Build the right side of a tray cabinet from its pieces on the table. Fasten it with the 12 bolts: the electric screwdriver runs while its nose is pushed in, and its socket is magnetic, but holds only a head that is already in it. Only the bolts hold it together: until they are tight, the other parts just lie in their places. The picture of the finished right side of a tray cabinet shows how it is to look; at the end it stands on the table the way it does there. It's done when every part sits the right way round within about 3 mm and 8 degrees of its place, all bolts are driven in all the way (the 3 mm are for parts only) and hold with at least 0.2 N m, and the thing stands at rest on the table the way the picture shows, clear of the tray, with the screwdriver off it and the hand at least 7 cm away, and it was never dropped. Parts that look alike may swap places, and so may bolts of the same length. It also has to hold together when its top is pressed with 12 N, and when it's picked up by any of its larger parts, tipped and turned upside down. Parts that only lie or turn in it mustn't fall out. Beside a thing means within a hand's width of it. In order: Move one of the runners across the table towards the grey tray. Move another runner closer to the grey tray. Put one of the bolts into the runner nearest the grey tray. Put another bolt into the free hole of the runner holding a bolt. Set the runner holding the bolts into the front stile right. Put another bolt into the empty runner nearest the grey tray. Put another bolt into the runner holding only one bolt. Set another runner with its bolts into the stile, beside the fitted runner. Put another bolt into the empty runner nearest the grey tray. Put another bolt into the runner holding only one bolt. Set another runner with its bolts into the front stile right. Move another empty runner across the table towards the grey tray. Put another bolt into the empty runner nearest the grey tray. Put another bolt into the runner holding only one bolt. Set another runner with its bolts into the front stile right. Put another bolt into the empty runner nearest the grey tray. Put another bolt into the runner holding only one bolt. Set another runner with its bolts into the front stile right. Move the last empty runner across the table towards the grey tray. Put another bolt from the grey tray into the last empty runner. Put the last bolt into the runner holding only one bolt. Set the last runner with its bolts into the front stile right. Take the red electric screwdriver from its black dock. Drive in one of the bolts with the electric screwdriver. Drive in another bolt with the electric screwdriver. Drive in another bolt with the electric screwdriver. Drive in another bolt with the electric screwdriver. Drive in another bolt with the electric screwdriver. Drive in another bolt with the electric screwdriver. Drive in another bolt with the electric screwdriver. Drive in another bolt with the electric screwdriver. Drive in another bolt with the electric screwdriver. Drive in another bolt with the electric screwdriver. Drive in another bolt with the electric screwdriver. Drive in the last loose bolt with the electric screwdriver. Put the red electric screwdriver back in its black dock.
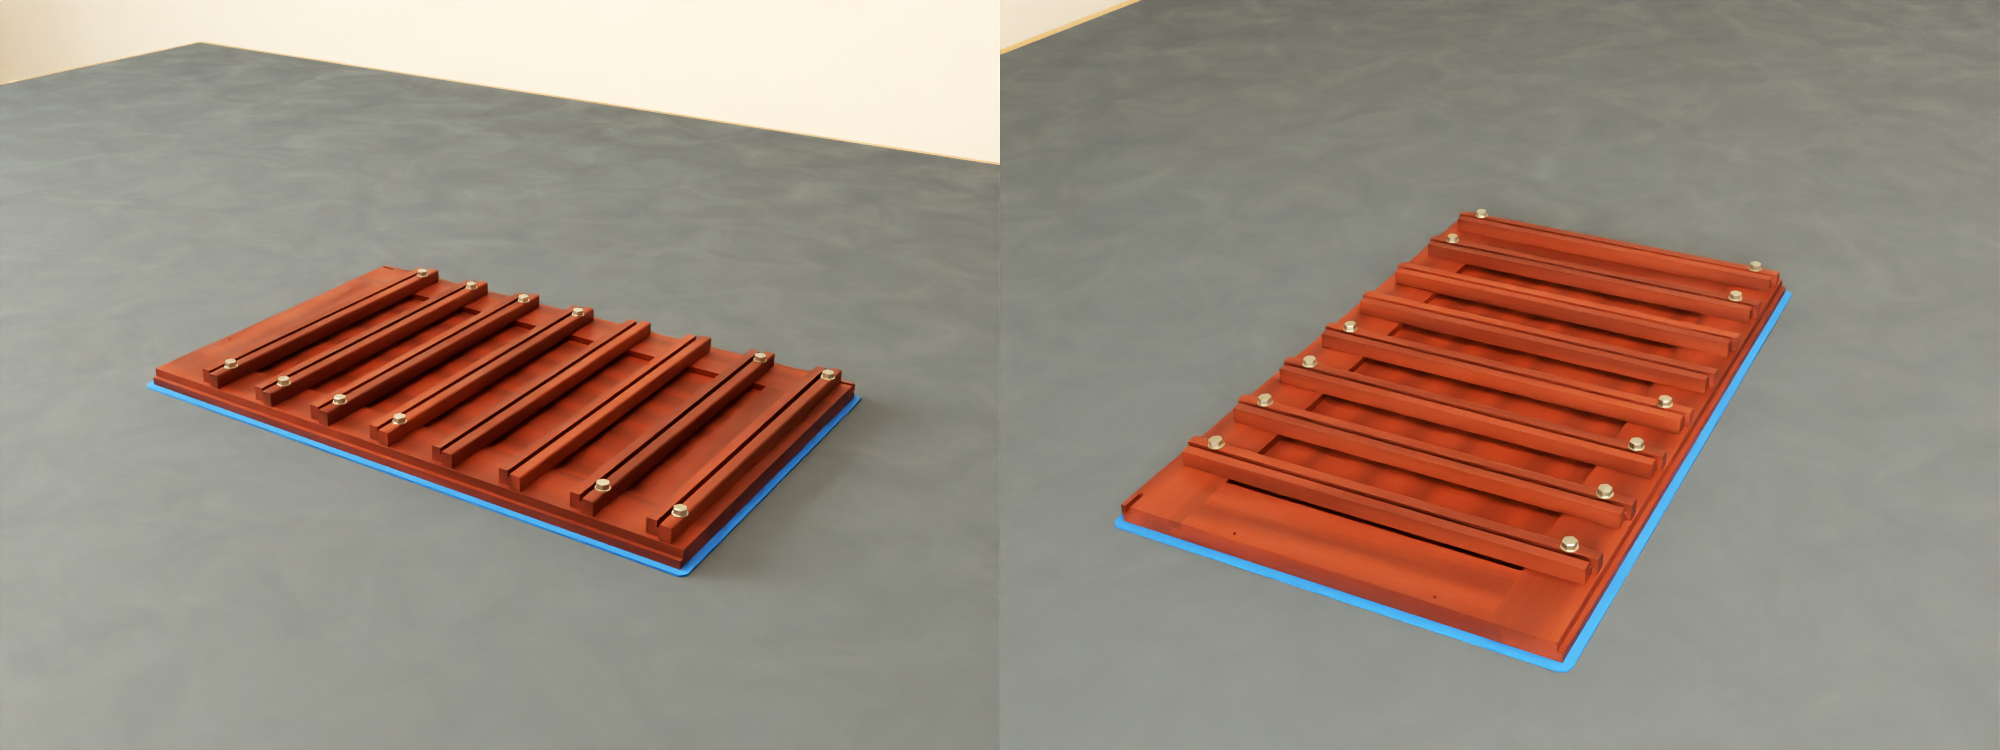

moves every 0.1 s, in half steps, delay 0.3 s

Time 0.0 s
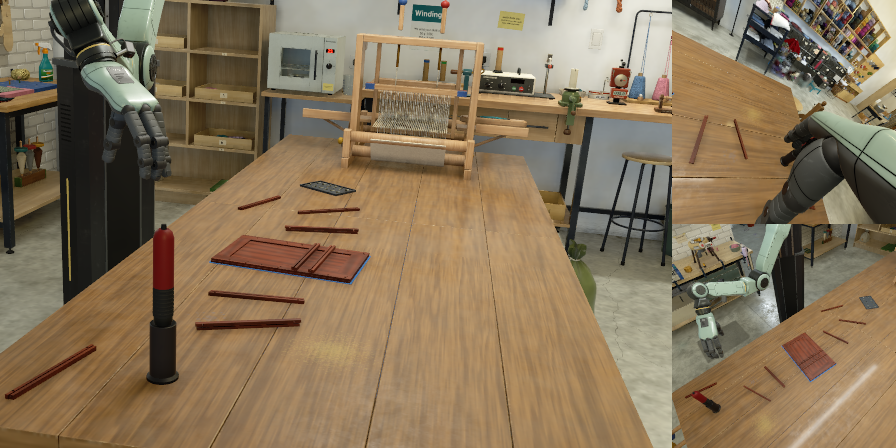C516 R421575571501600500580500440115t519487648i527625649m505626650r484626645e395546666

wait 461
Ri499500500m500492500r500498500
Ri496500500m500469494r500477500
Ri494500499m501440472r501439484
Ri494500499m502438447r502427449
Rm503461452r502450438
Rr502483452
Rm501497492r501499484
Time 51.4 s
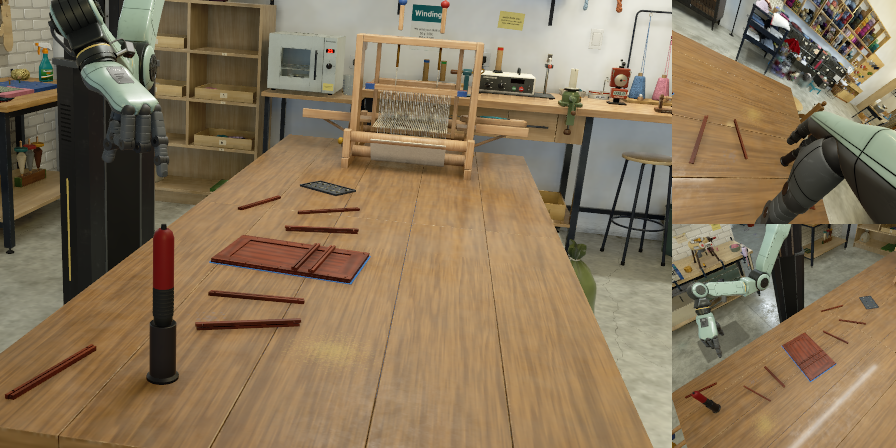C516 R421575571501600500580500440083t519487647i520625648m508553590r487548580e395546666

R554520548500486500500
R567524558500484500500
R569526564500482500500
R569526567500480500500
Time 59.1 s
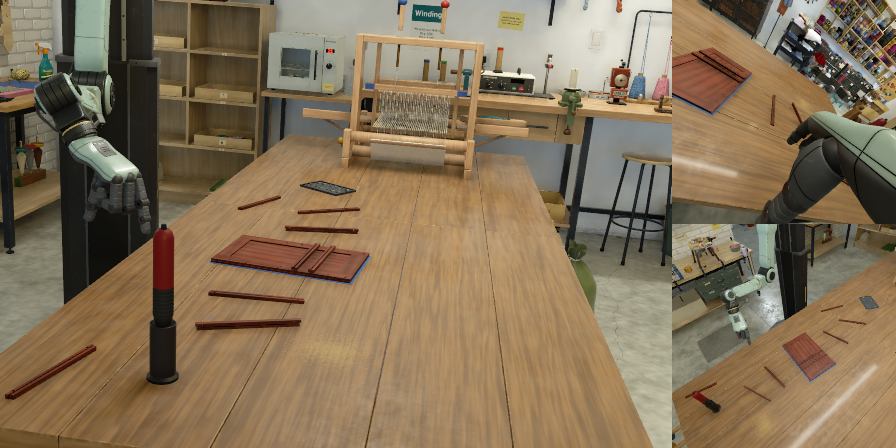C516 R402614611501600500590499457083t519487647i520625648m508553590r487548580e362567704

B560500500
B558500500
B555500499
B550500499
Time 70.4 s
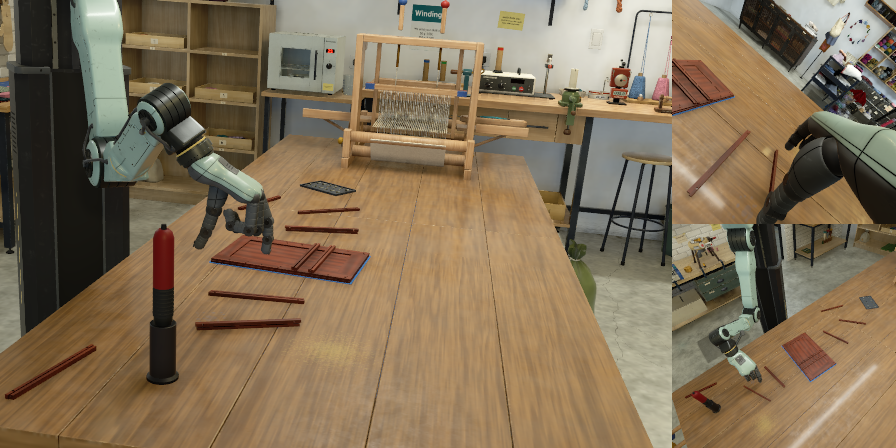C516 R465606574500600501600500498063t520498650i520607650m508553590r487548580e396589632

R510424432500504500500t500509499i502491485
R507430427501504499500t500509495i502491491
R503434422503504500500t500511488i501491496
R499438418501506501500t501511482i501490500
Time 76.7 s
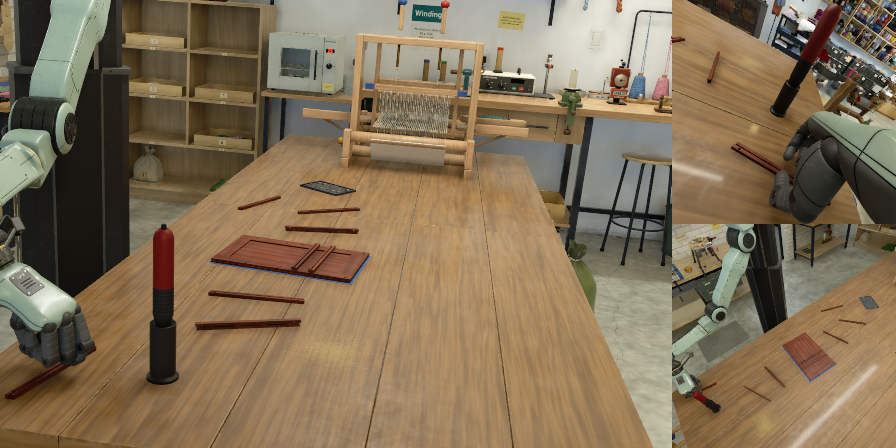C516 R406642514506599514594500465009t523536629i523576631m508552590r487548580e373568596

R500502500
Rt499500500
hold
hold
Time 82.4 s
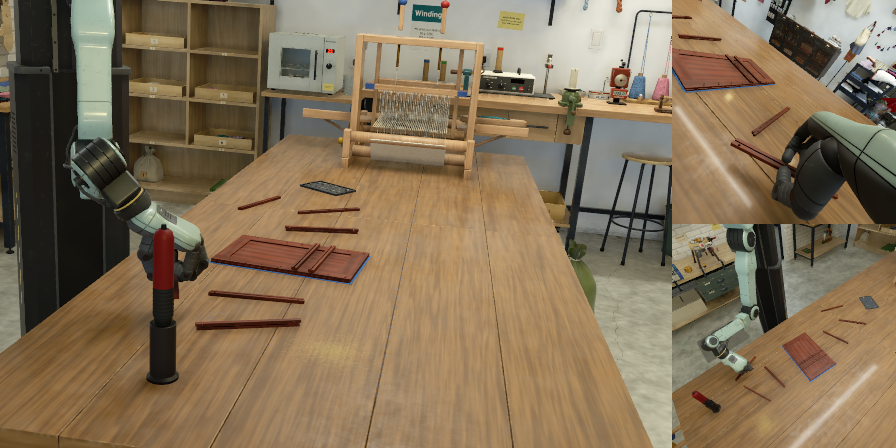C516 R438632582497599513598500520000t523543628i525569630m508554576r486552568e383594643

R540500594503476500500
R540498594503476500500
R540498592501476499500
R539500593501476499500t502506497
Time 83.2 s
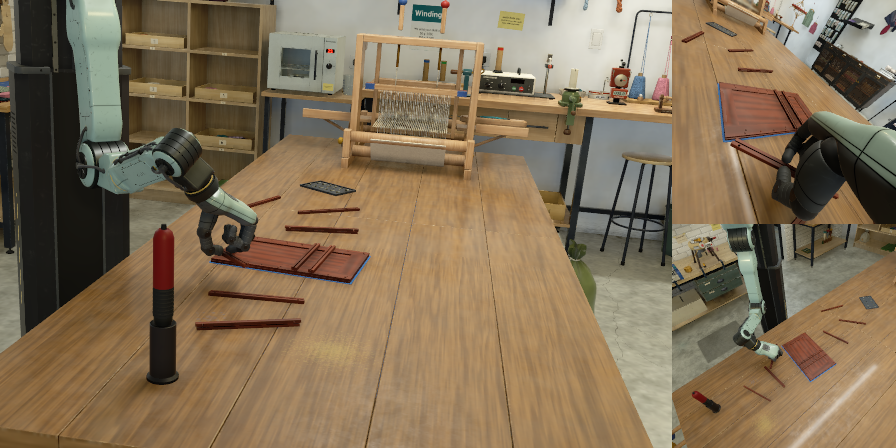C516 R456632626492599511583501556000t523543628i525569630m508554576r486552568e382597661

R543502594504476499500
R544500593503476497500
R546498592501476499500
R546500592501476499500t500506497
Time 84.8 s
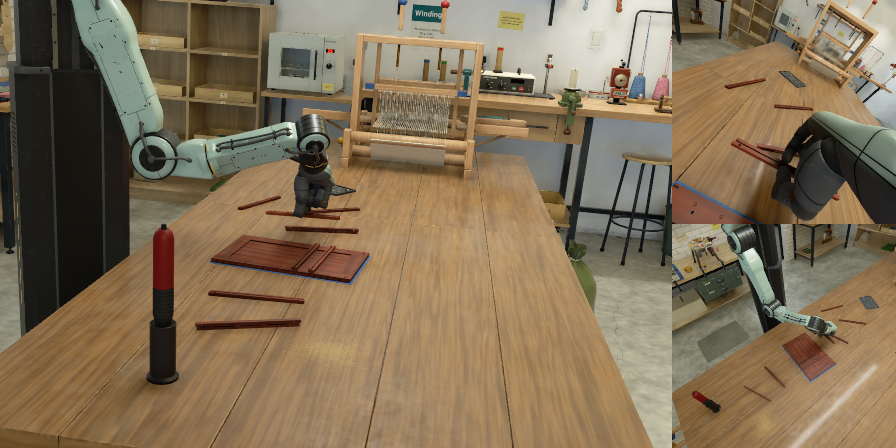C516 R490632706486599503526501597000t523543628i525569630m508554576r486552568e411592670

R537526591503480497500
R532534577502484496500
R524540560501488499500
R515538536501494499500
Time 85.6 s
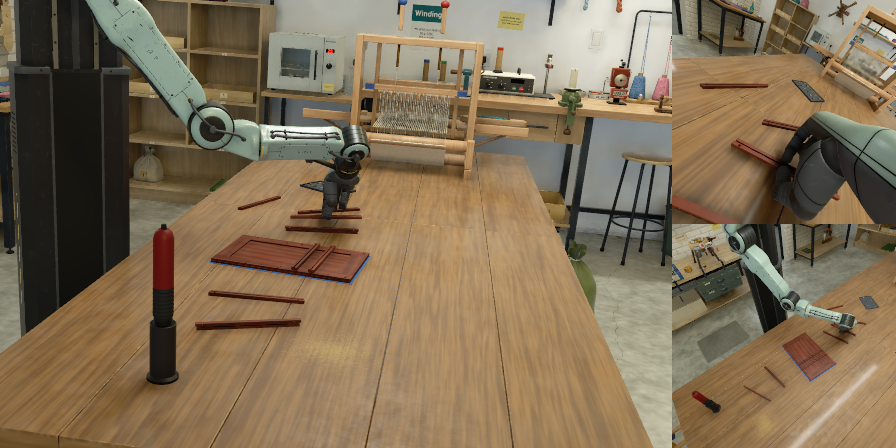C516 R503644740484599500500500600000t523543628i525569630m508554576r486552568e435576686

hold
hold
hold
Rt500503499i500497499
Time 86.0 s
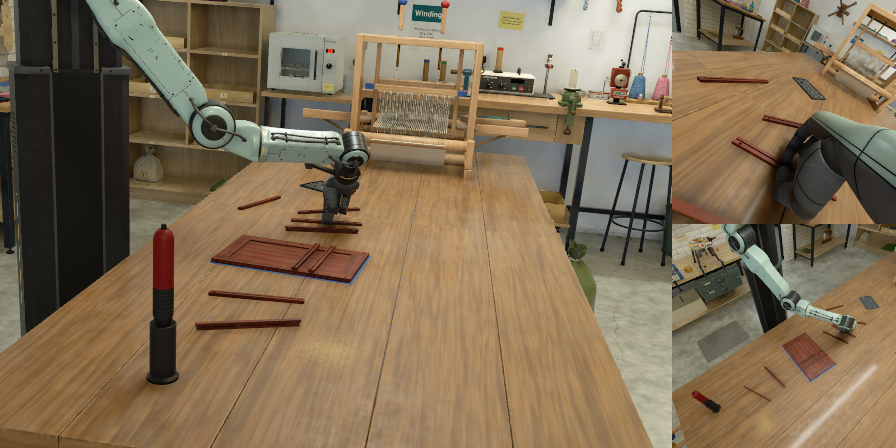C516 R504646740485599500500500600000t523543628i525569630m508554576r486552568e435576686

Rt500501500i500499500
Rt500499500i500501500
hold
Rt500498500i500502500
Rt500498500
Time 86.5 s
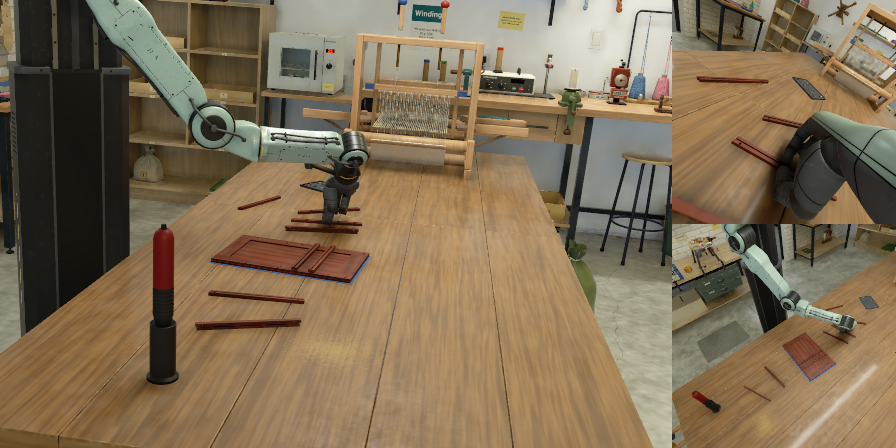C516 R504646740485599501500499600000t523543628i525569630m508554576r486552568e435577686

Rt500495500i499505500
Rt500497500i500504500
Rt500497500i500503500m500499506r500498505
Ri500501500m500499507r501497508
Rm500500507r501497508
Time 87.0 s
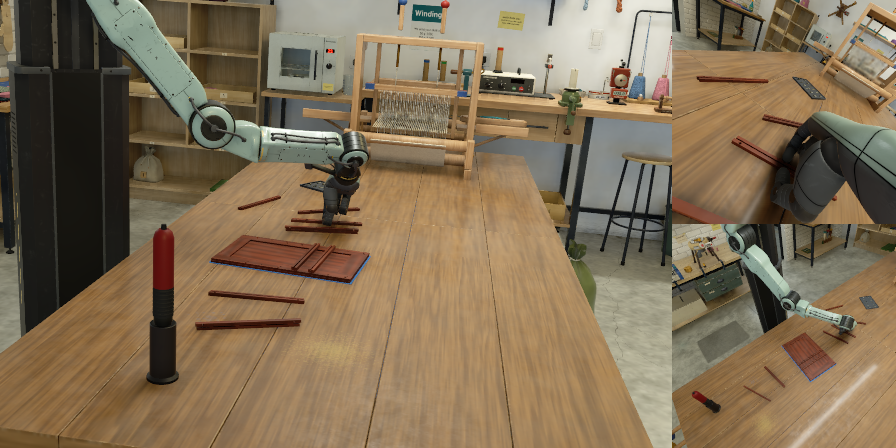C516 R504646740485599501500500600005t523539628i524573630m508554576r486552568e435577686

Rt499500501m500500507r500499506
Ri499500500m500500506r500499504
Rm500499505r500500503
R500500500
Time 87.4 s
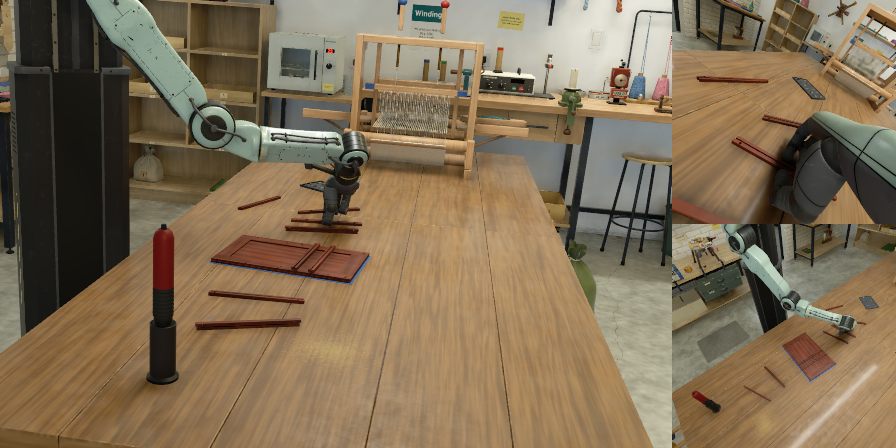C516 R504646740485599501500499600008t523537628i524575630m508553583r487549576e435577686

hold
hold
hold
Rt500499500
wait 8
Rt501500500
hold
hold
hold
Rt499500500
hold
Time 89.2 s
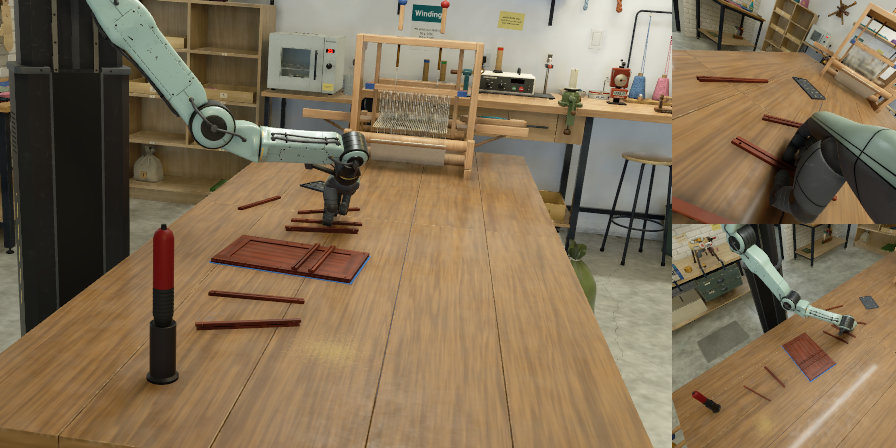C516 R504646740485599501500499600007t522537629i524575630m508552589r487549579e435577686

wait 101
R499490501
R497476503
R483468517500488500500
R461468534499474499500
R445474552499462499500
R431484563497454500500i500501500
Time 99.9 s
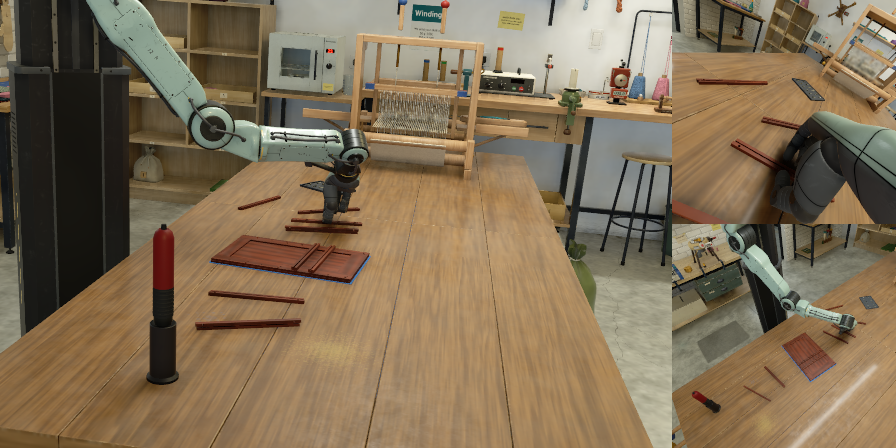C516 R503642741485599500499499600007t522537629i524575630m508552589r487549579e434577686

R426488568499452501500
R423492567499450501500
R422492566499450501500
R419490566500450503500
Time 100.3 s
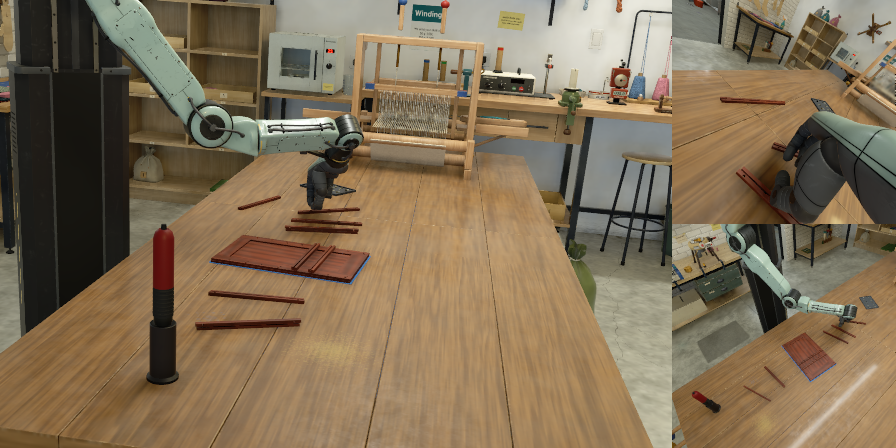C516 R490638752488599495469501595008t522537629i524576630m508552589r487549579e432577695

R418486565503450503500
R419486563503452503500
R427494556500456503500
R438502548500462503500
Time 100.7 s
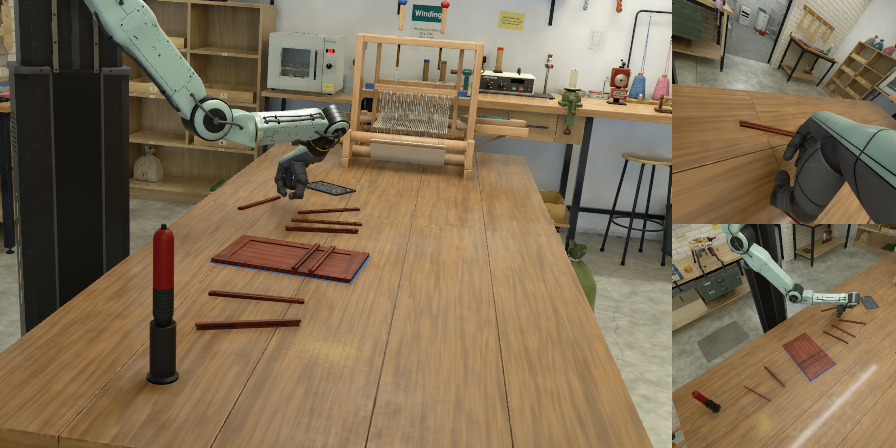C516 R474636765490599490440502580008t522537629i524576630m508552589r487549579e430575703

R458516532501476504500
R483526514501490501500
R497522500
hold
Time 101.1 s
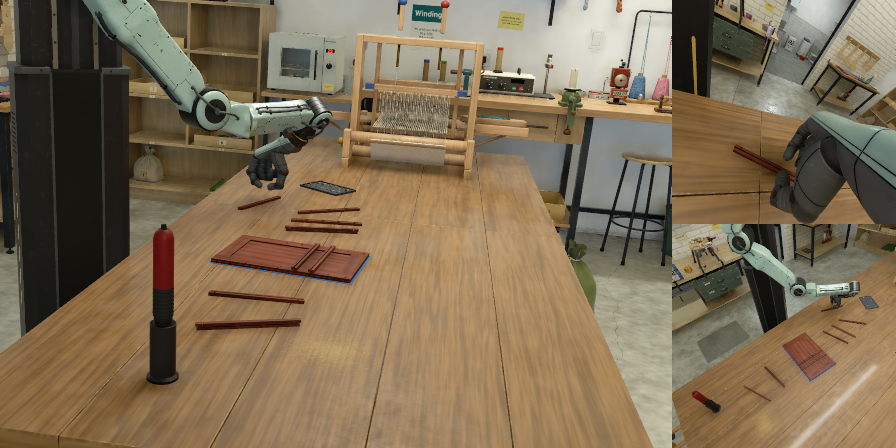C516 R458635777492599488416500555008t522537629i524576630m508552589r487549579e427571714

hold
hold
hold
hold
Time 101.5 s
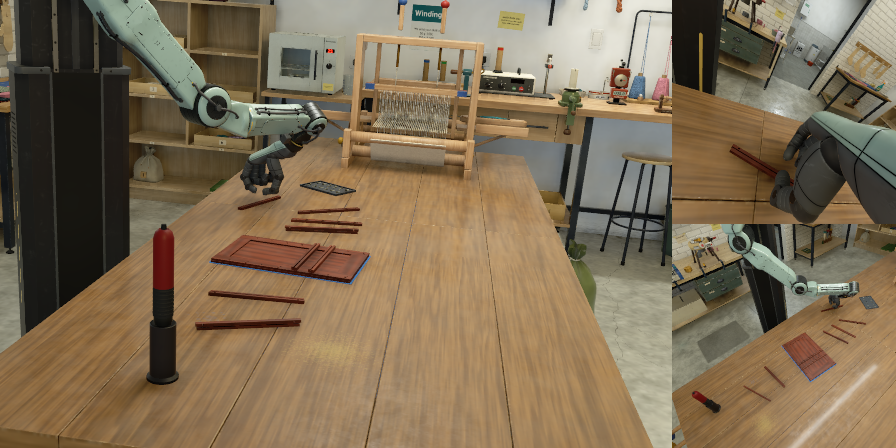C516 R456639778492599488414500551008t522537629i524576630m508552589r487549579e427570716

R500500500
hold
hold
hold
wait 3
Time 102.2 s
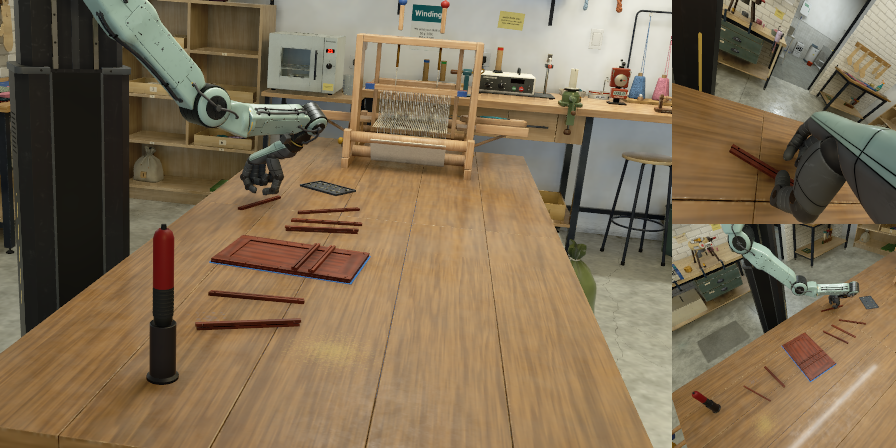C516 R456639778492599488414500551008t522537629i524576630m508552589r487549579e427570716

hold
R500502500
R501512499
R500522497
R502524496
R503524497
R501520499
R500516500
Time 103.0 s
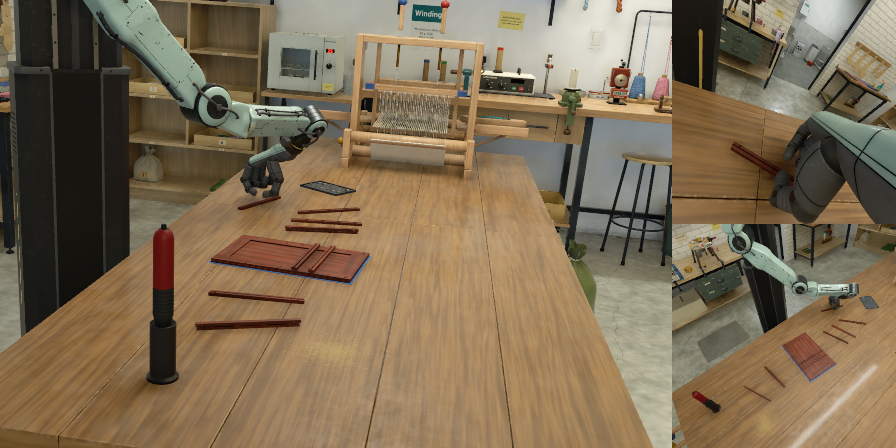C516 R456641778492599488414499551008t522537629i524576630m508552589r487549579e427570716

R500510500
hold
hold
hold
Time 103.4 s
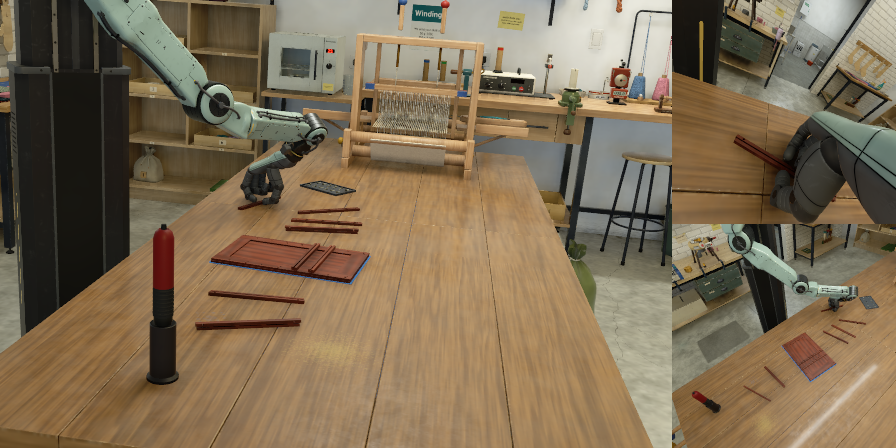C516 R456646778492599488414499551008t522537628i524576630m508552589r487549579e428568717

hold
Rt500500501i500499501
Ri500500501
R500502500t500502499i500498499m500500499r500500499
Rt501505498i501495498m500500497r500500496
Rt501506497i501494497m500500496
Rm500500496r500500496
Rt500503499i500497499m500500496r500500497
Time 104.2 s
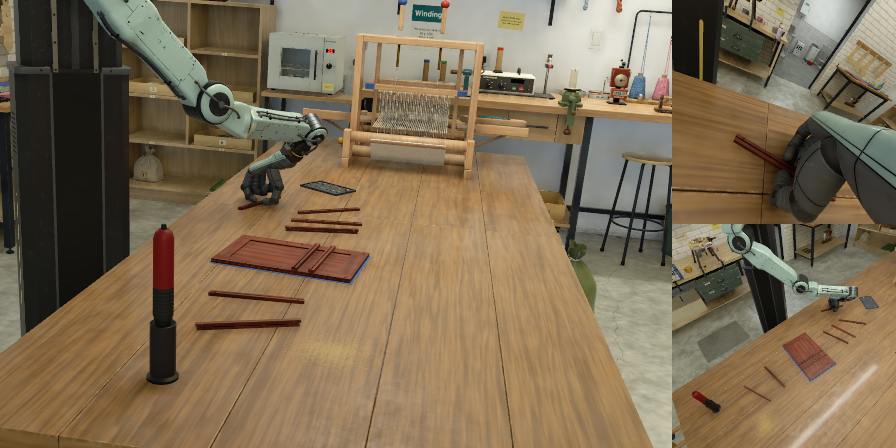C516 R456646778492599488414499551006t522538628i524575630m508552589r487549579e428568717

Rt500503500m500500496r500500497
Ri500497500m500500496r500501497
Rt500504500m500500496r500501497
Ri501496499m500500496r500501497
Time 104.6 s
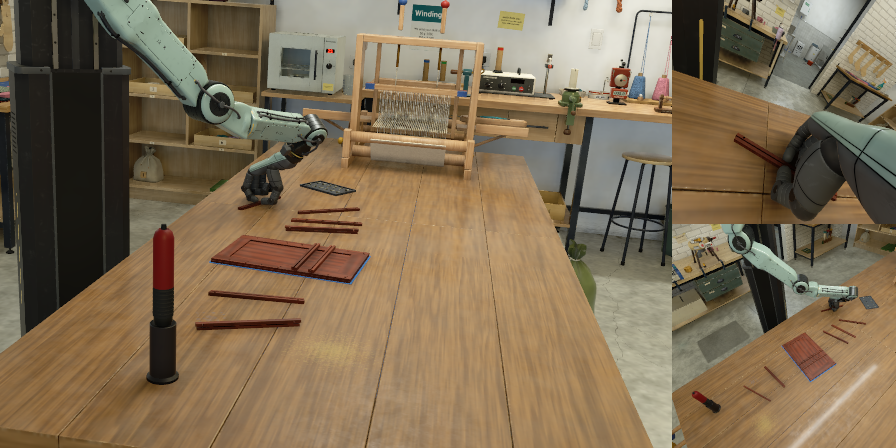C516 R456646778492599488414499551000t523542626i525571628m508552584r487549574e428568717

Rt500505499i501495499r500501497
R500500500m500501497
Rr500501498
R500500500t500505498i501494498m500502499r500501499
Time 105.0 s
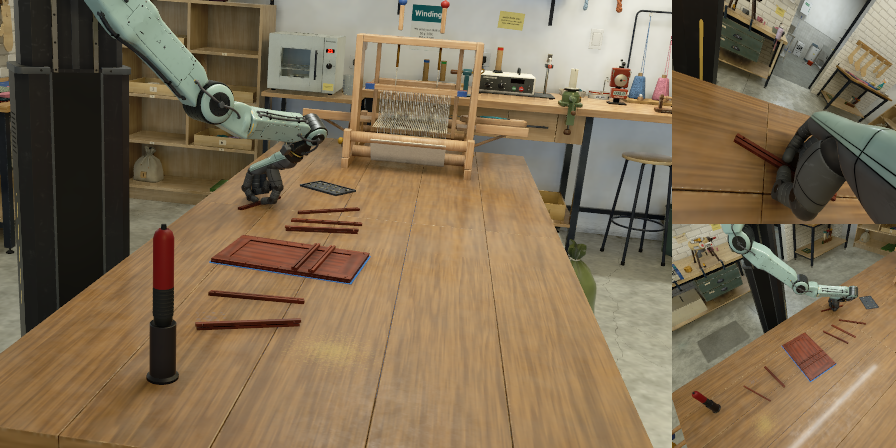C516 R456646778492599488414500551000t523543627i525570629m508552578r487550570e428568717

Rt500506498
R499498499m500501500
hold
R500498500i501494497
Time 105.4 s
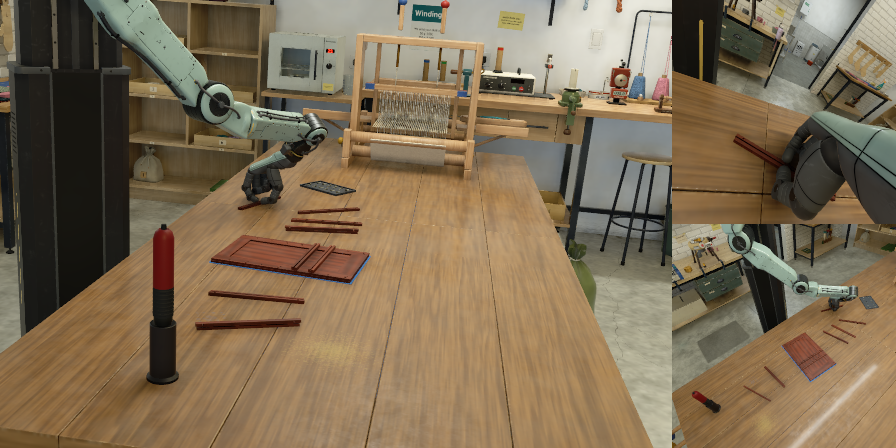C516 R456646778492599488414499551000t523543628i525570630m508554576r487551568e428568717

hold
hold
hold
hold
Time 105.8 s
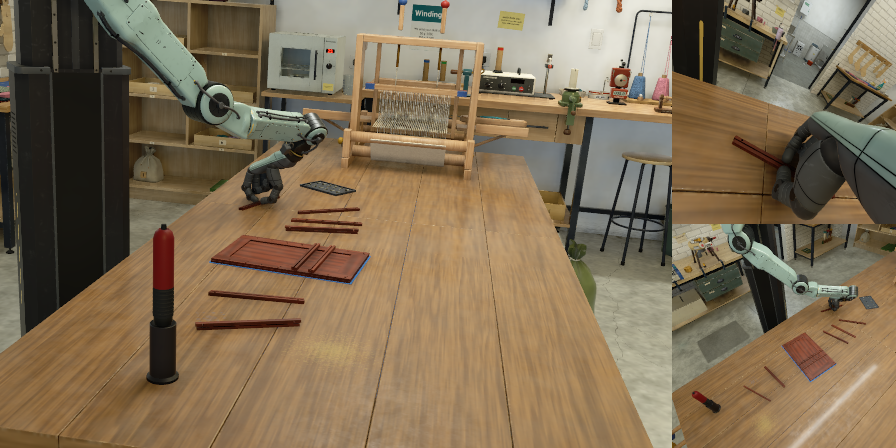C516 R456645778492599488414500551000t523544628i525570631m508554576r487551568e428569717

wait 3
R500488500
R500474500
R503466503499506499500
R507464507497514497500
R511466512494522497500
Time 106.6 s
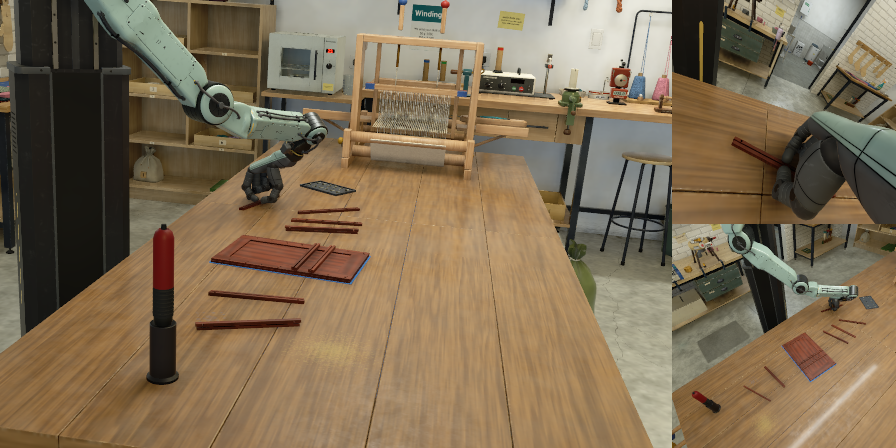C516 R456644778492599488414500551000t522544628i525570631m508554576r487551568e428569717

R515470513492528494500
R517474515490532493500
R518478516490534493500
R518484516493534493500
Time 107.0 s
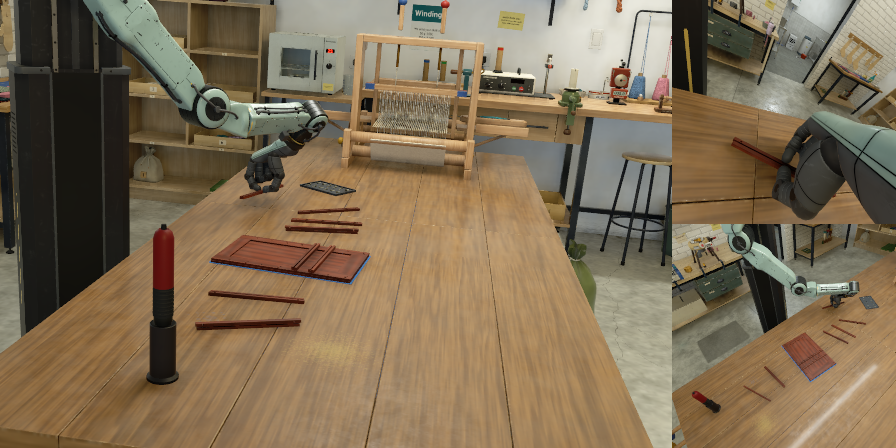C516 R458636780493599486421503562000t522544628i525570631m508554576r487551568e426571715

R517490515494534494500
R518498513494534494500
R519500515496534493500
R518502516499534493500
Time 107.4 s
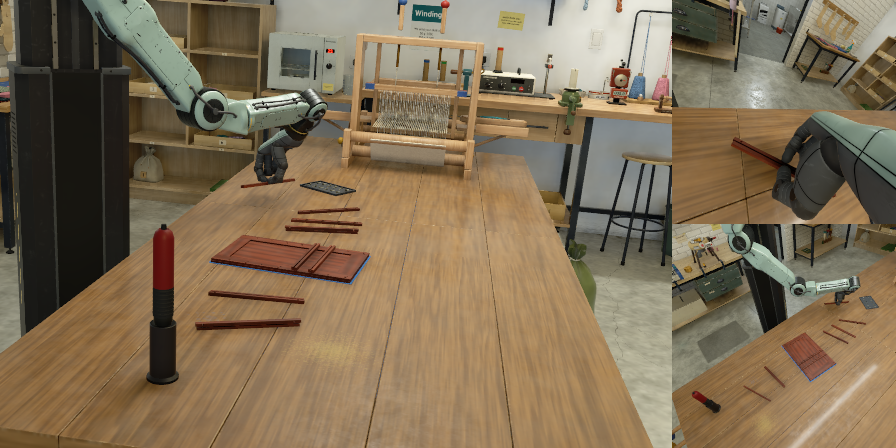C516 R462632783494598481440512579000t522544628i525570631m508554576r487551568e425573714

R518502516500534494500
R519502515500534494500t501506497
R521502513502534496500
R519502515503536497500
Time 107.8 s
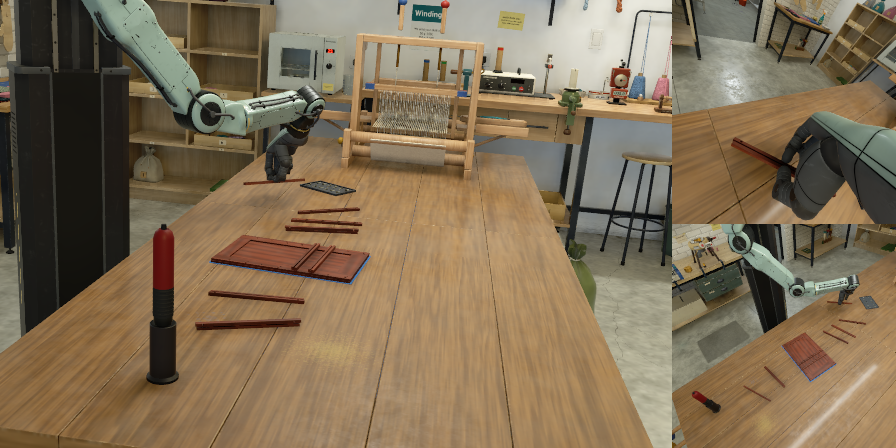C516 R466632786493598480461516591000t522544628i525570631m508554576r487551568e423574713

R521502516502536496500
R521502516504534496500
R519502515507534496500
R518502513509534497500
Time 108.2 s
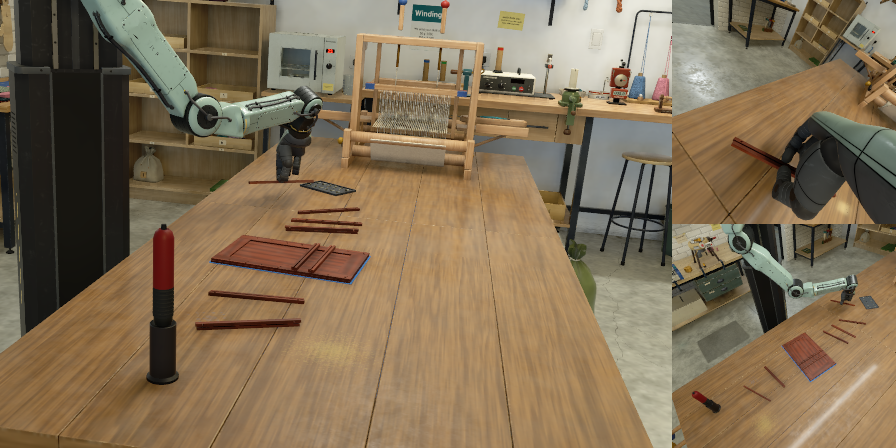C516 R471632789490598482487516598000t522544628i525570631m508554576r487551568e422576712

R520504512509534497500
R521508513509534497500
R521514516510532499500
R521520513513532499500
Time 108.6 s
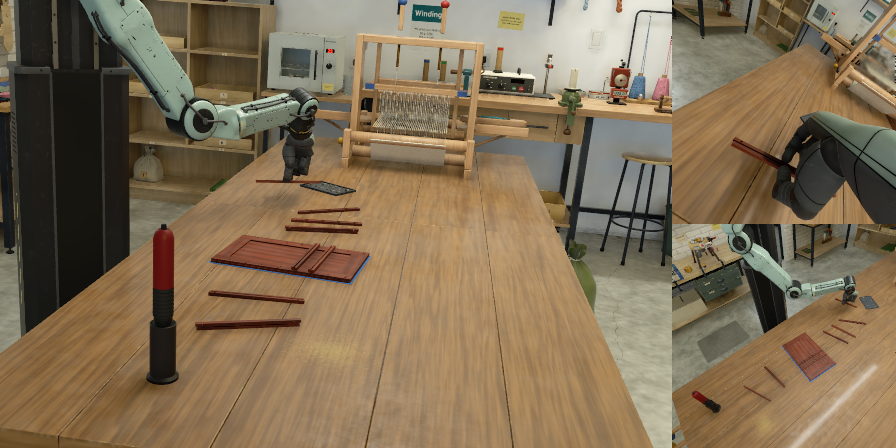C516 R475633793488599489514513598000t522544628i525570631m508554576r487551568e420578710

R520524512514532498500
R515530510511528497500
R511534509508520500500t502505498
R507536507506510500500
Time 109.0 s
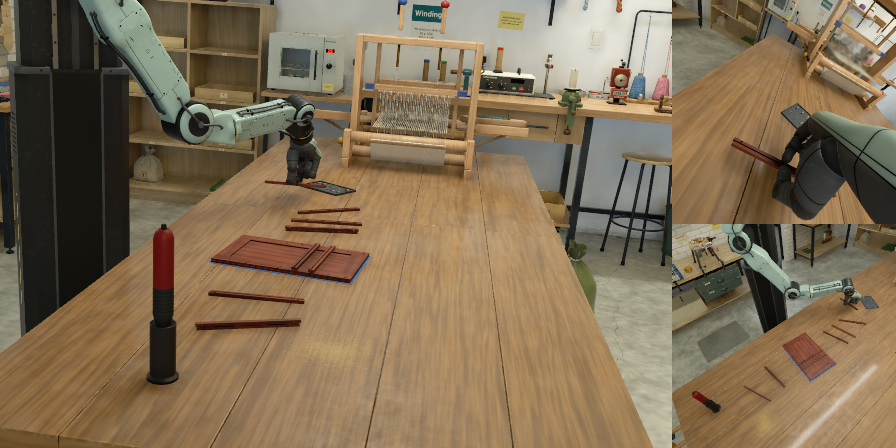C516 R481636797487599501541504591000t522544628i525570631m508554576r487551568e416581708

R506534503
R501522501t501506497i501493496
hold
hold
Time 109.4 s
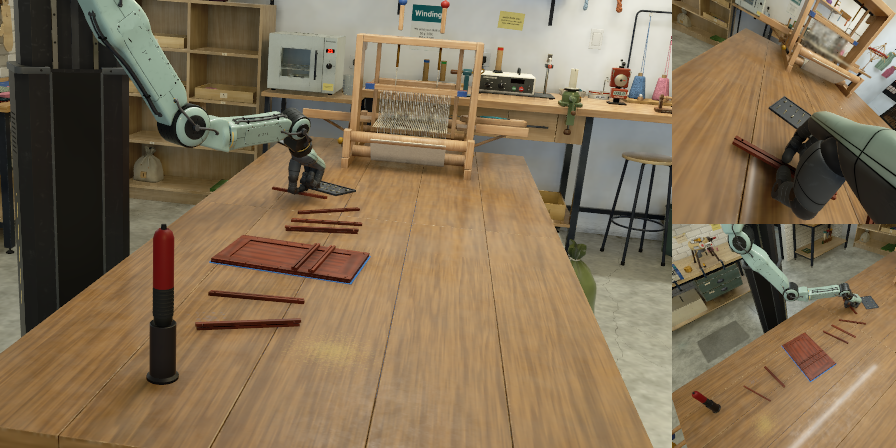C516 R483643799487599508552500585000t523543628i525570631m508554576r487551568e416581707

hold
hold
hold
Rt500504498i500496498
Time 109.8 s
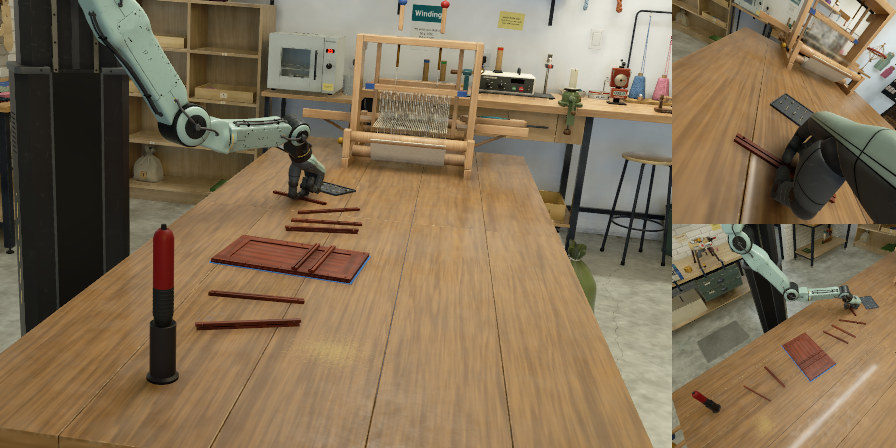C516 R483646800488599509552499585000t524543628i525570630m508554576r487551568e416581708

Rt500501500i500499500
Rt500499500i500501500
hold
Rt500498500i500502500
Rt500498500
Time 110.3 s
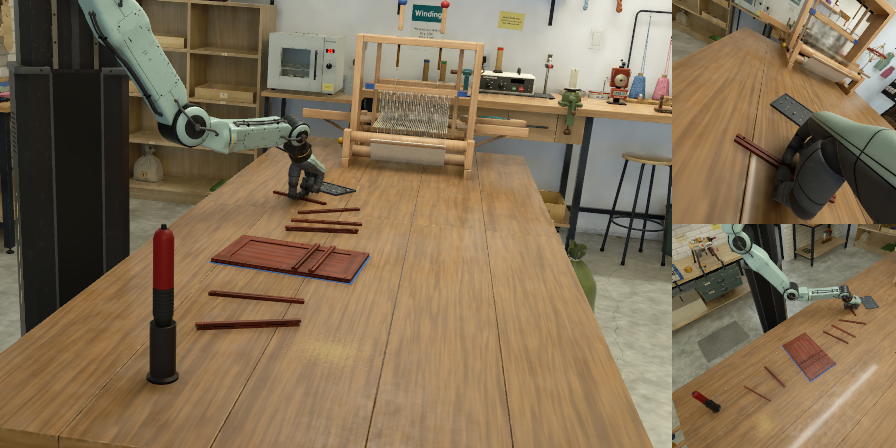C516 R483646799488599508552499585001t523542628i524571630m508554576r487551568e416581708

Rt500495500i499504500
Rt500496500m500499504r500499503
Rt499497500m500500507r500498507
Ri500502500m500500507r500497508
Ri500501500m500500507r500498508
Rm500499506
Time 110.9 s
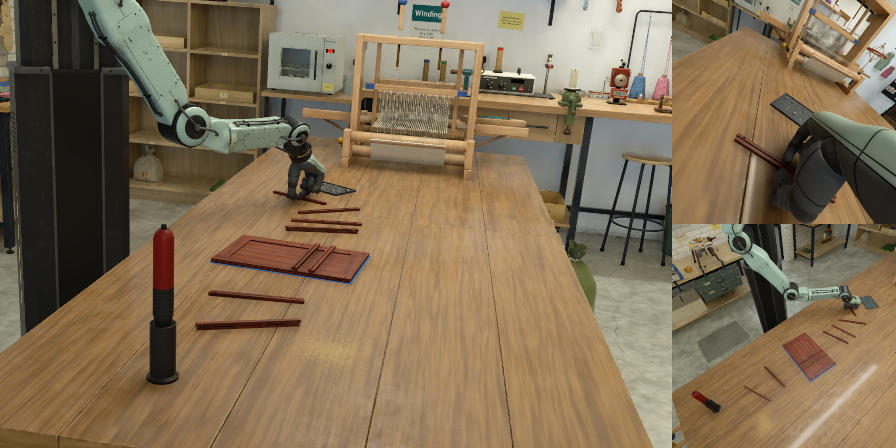C516 R483646799488599508552499585007t523538628i524574630m508554578r487551569e416581708

Rm500499505r500500503
hold
Rr500500501
Rm499500501
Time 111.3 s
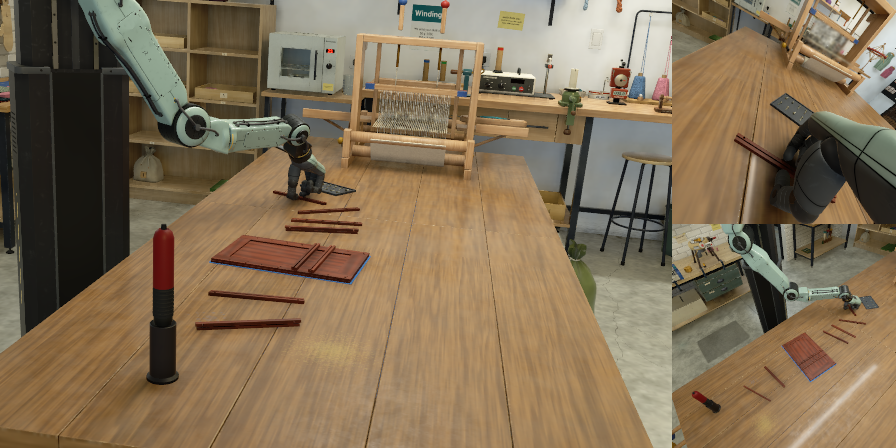C516 R483646799488599508552499585008t522537628i524576630m508553588r487548579e416581708

hold
Rm500500501
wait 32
R500496497
R500482497
R502470487499502499500
R509466466499506499500
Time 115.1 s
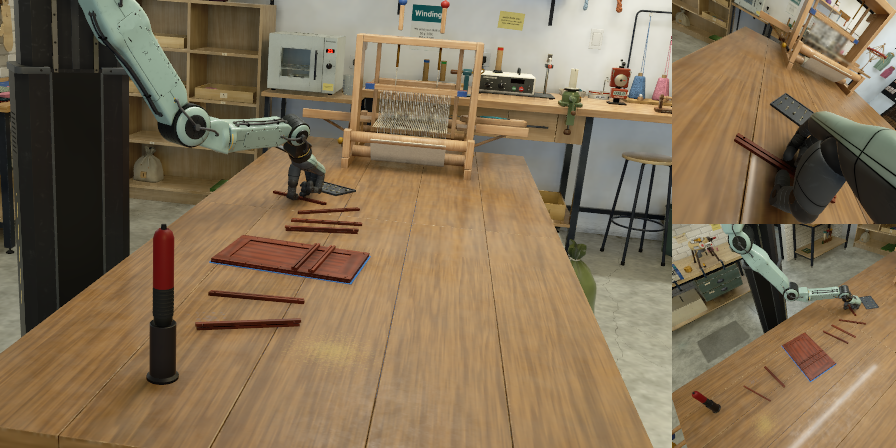C516 R483646799488599508552499585008t522537628i524576630m508553590r487548579e416581708

R514470442499510499500
R519474421499514499500
R519476410499516499500
R521478406497516497500
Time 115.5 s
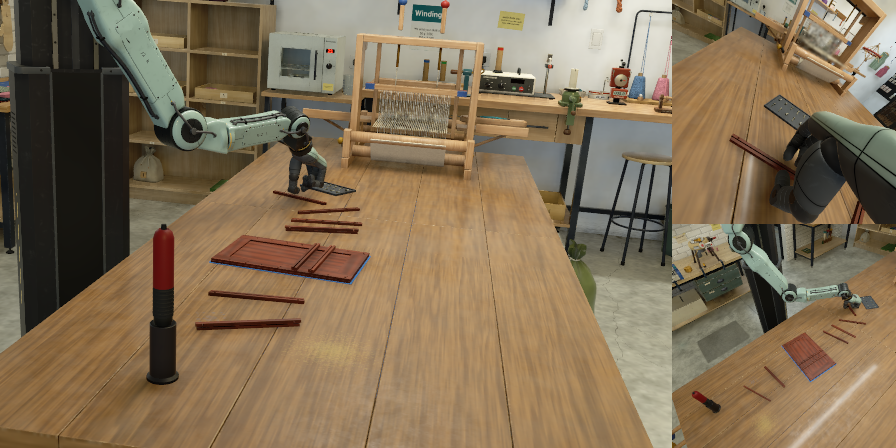C516 R485639792489599508556499583008t522537628i524576630m508553590r487548579e413584703

R521480406496516498500
R519480407496516498500
R518478406496516498500
R515476406494516497500
